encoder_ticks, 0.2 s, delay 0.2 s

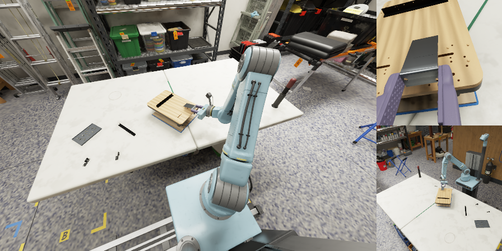R joints 36 41 7 130 90 81 -17, 546 -91 126, 81 53 -24, 55 -83 0, 38. Torso joints 455. Base. Camera 11 159 676, 59 -21 -78, -34 -94 0
2460,2519,2128,3529,3075,2971,1857,38,455,0,0,2048

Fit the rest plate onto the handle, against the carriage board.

2447,2482,2118,3532,3076,2945,1906,29,455,0,0,2048
